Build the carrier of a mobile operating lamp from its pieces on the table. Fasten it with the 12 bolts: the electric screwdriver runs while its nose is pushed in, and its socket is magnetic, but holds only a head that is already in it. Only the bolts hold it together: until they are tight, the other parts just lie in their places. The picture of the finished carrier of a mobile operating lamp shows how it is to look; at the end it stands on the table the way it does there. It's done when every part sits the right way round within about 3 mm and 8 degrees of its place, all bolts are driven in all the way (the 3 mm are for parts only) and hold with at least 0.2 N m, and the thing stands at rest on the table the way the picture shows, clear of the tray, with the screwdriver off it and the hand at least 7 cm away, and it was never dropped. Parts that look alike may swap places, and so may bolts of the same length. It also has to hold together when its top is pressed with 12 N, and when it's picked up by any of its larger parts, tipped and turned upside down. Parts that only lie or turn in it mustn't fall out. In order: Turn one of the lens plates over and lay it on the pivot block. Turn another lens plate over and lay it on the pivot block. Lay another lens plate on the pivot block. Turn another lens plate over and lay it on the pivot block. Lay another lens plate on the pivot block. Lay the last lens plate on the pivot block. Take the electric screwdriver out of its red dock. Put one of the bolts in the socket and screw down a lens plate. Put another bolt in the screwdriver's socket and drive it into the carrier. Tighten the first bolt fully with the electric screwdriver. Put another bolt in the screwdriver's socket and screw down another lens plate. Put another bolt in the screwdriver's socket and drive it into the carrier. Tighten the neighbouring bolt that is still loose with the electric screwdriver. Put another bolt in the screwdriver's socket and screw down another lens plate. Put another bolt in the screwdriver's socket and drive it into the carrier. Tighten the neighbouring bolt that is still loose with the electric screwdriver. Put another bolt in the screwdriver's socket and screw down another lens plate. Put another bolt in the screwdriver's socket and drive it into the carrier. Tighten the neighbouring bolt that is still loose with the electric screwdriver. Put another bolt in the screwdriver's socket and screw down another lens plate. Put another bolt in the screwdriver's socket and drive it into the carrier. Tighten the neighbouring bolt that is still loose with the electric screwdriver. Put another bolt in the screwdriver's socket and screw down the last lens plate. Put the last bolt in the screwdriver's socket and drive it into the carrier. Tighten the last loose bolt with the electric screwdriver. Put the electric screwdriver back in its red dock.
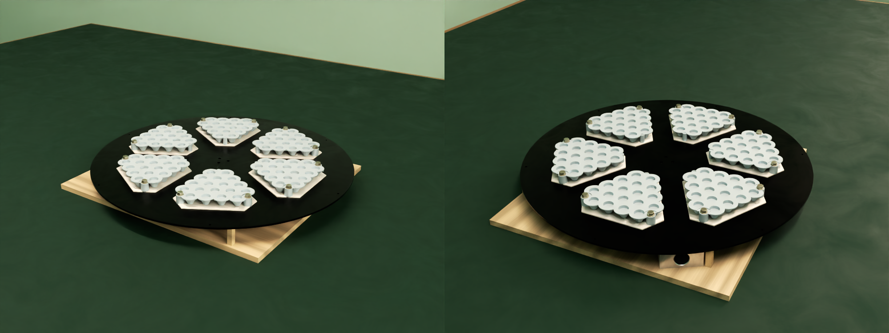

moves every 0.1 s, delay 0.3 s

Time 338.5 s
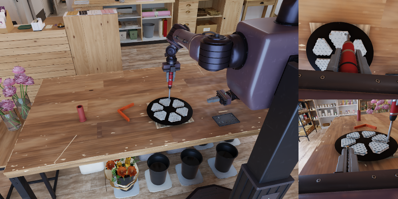C535 R591687520403513480480500598002e690615488 L534671557500600499598500521029e533573487

hold
hold
hold
hold
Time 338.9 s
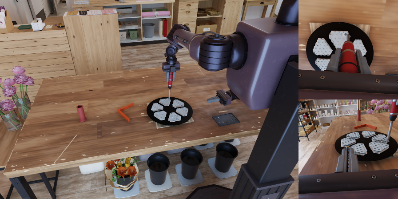C535 R591687520403513480480500598002e690615488 L534671557500600499598500521029e534573487

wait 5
L500501498501498500500
L500498497501496500500
L500496497501496499500
L500497498
L500496498
L501494498
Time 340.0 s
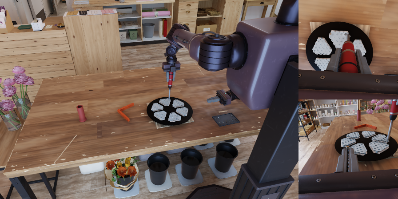C535 R591687520403513480480500598002e690615488 L534671556499600499597501524029e533572487

L500493497
L501493497501500500500
L500496496
hold
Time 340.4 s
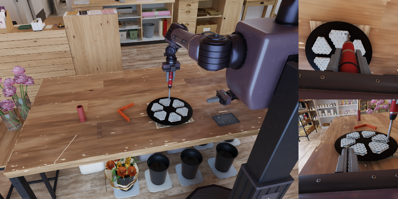C535 R591687520403513480480500598002e691615488 L534670557500600499597500525029e531571486

hold
hold
hold
hold
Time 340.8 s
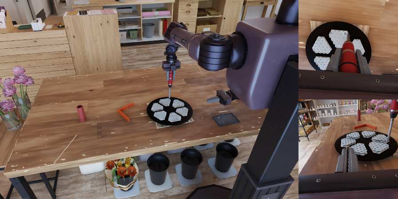C535 R591687520403513480480500598002e691615487 L534669557500600500597500525029e530570486

hold
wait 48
L501495496
L503486495
L508480492
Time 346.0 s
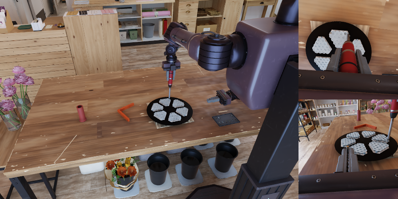C535 R591687520403513480480500598002e691615487 L534669557500600500597500525029e530570486

L519479485
L529480479500501500500
L534480476
L537481476
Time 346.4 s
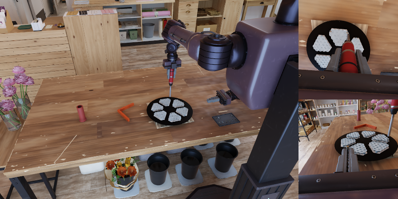C535 R591687520403513480480500598002e691615487 L535665556500600500597500525029e527567485

L538483477499501500500
L537484478e505490502
L536484478500501500500e507484502
L535484476
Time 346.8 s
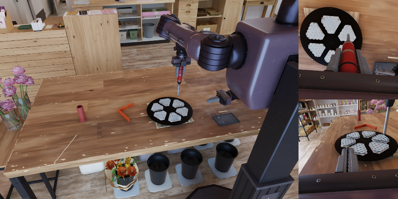C535 R591687520403513480480500598002e691615487 L550656546500600501597500524029e521560482

L536484475500501499500e509488502
L537483475500501499500e513483503
L536483475499501500500
L535483476500501500500e518483504
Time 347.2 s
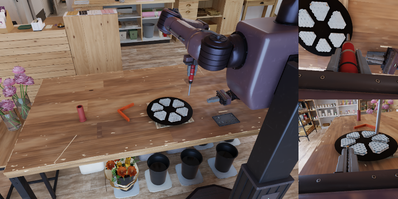C535 R591687520403513480480500598002e690615488 L564650538499600500597501523029e522555482

L532484478500501500500
L526487482500501500500e515490503
L518496488
L509501492
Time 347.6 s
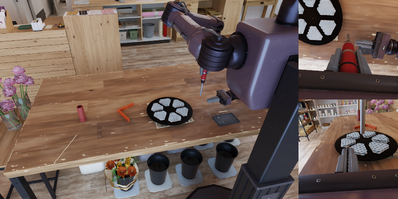C535 R591687520403513480480500598002e691615488 L581643527500600500598500522029e528547483

L503501496
hold
hold
hold
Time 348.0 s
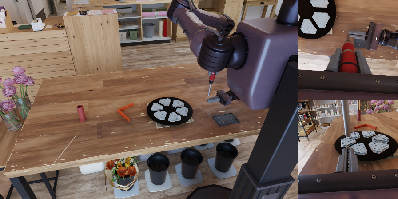C535 R591687520403513480480500598002e690615488 L591640521499600500598501520029e532545484

hold
hold
hold
hold
hold
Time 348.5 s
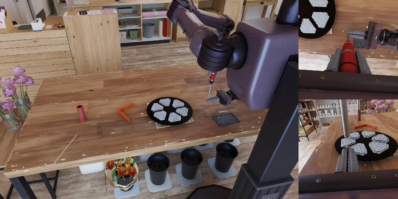C535 R591687520403513480480500598002e691615488 L592640521500600500598500521029e532545485

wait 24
L499499498
L499505498
L500511498
L500511498
L500508498
L500505498
L499502498
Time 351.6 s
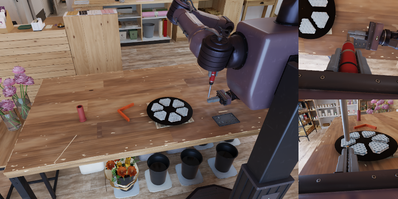C535 R591687520403513480480500598002e691615488 L592642520500600500598500521029e533547485

L499501498
L499501497
R499497499 L499505497
L499509498
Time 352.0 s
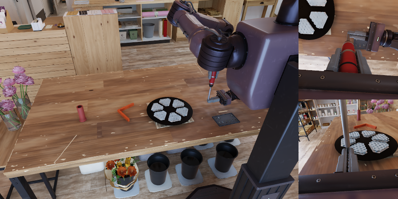C535 R591687520403513480480500598002e691615488 L592646520500600500598500520029e533548485

hold
L499504498
L499500498
L499497498
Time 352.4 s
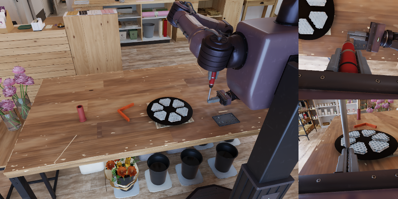C535 R591688520403514480480500598002e691615488 L592648520500600500598500521029e533549486

L499497498
hold
L500500498
hold
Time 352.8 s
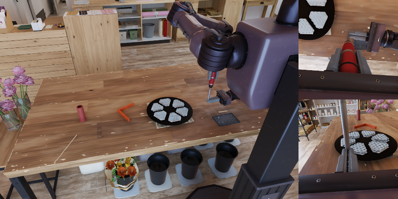C535 R591687520403513480480500598001e691615488 L592647520500600500598500521029e533549486

hold
hold
hold
hold
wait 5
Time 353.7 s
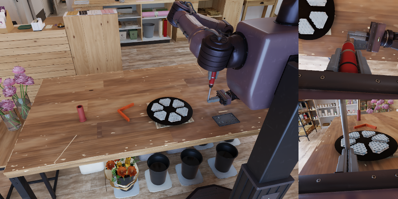C535 R591687520403513480480500598001e691615488 L592647520499600500598500520029e533549486

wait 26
R499499499500500500514
R499499499500500500508
hold
hold
hold
R500499498
L499499498
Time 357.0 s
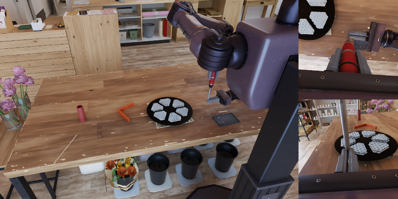C535 R591687520403513480480500598009e690615488 L592647520499600500598500520029e533549486

hold
R504501499 L496498498
R514504501499500498500 L488496497
R522507501495501493500 L476494498
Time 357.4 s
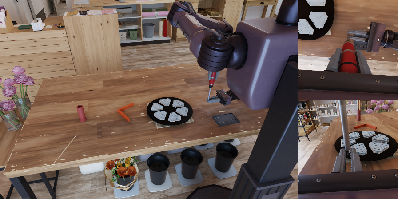C535 R591687520403513480480500598010e691615488 L592647520500600500598500520029e533549486

R521508496489503484500 L465496503
R520510491485506477500 L457500507
R518510489484508474500 L455504510e479499489
R517510490484509474500 L457506512
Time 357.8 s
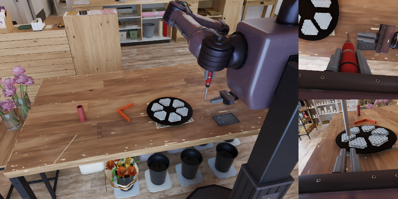C535 R598690521404520480481507598008e693613488 L585646520500600500598500520029e528548484

R518509490484511474500 L456507513
R519509489485513474500 L455507513
R519509489487514475500 L454507512
R519509490489515475500 L455506511
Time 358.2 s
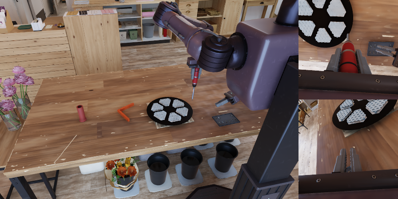C535 R606694517416551483503535594008e705606487 L565649525500600500598500520029e518548479

R519509490490517475500 L455506511e492502495
R520508490491519475500 L455507512
R521508490493520475500 L456506512e494511498
R520507490495521476500 L457506512
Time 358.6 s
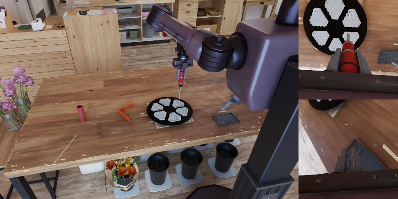C535 R615699512438577488539544581008e710601486 L545653531500600500598500520029e511550474

R520507490496521477500 L456506514e499515502
R520508489498522477500 L457508514
R519508490500521478500 L462510511
R516508491501518482500 L471511508
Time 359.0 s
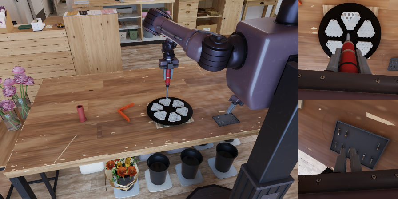C535 R624703508468594494576530558008e709601487 L525656538500600500598500520029e507553472

R512509493501513488500 L484512504
R508508495501507493500 L495510500
R504504497 L500504499
hold
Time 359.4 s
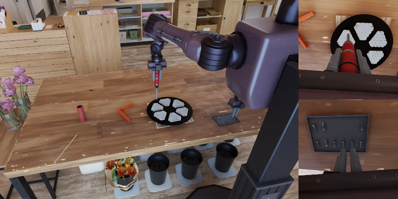C535 R632706505495600500595504532008e703604489 L510662543500600500598500521029e508559474

R500500499500500500500
R500500499
hold
hold
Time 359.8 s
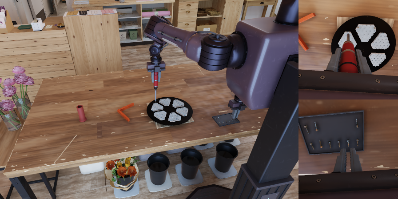C535 R633708504500600501596500528008e700606490 L509664543500600500598500520029e509561474

hold
hold
hold
hold
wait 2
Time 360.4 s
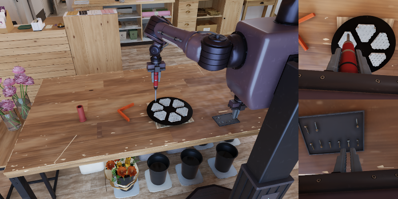C535 R633708504500600500596500528008e700606490 L509664543500600500598500520029e509561475

hold
hold
hold
hold
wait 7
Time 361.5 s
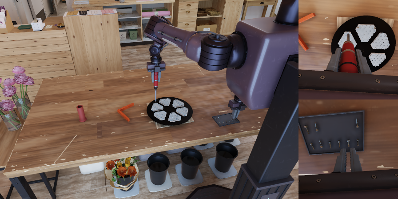C535 R633708504500600500596500528008e700606490 L509664543500600500598500521029e509561475

hold
hold
hold
hold
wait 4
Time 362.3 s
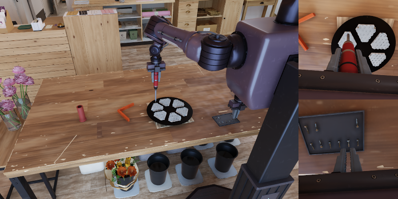C535 R633708504500600500596500528008e700606490 L509664543500600500598500521029e509561475

hold
hold
hold
hold
hold
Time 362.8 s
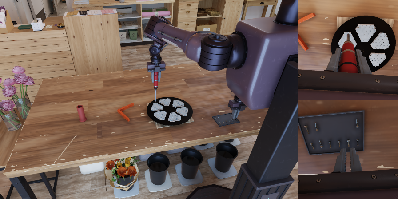C535 R633708504500600500596500528008e700606490 L509664543500600500598500521029e509561475

hold
hold
hold
hold
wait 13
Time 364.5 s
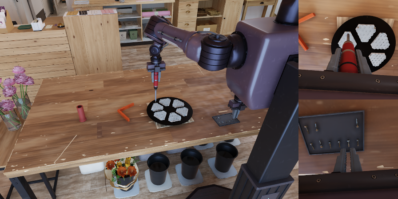C535 R633708504500600500596500528008e700606490 L509664543500600500598500521029e509561475

hold
hold
hold
hold
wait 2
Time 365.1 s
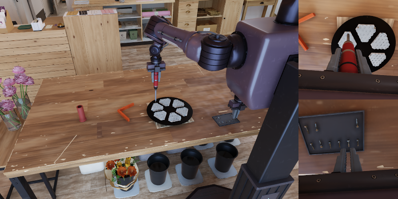C535 R633708504500600500596500528008e700606490 L509664543500600500598500521029e509561475

hold
hold
hold
hold
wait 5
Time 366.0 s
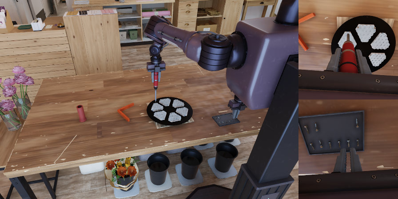C535 R633708504500600500596500528008e700606490 L509664543500600500598500521029e509561475

R501505499500502500500 L500500498
R501513500500505500500 L499502498
R502515500500504500500 L499503499e504510504
R501513500500502500500 L500503499
R501509500 L500502498
R501505499 L500501498e504508503
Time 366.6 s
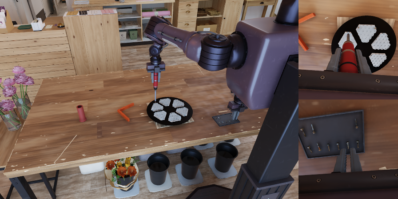C535 R633712505500600500597500524008e699607489 L509665543500600500598500521029e509561475

R500503500e498503503 L500500498
R500503500 L500501498
R501502499
R500501500
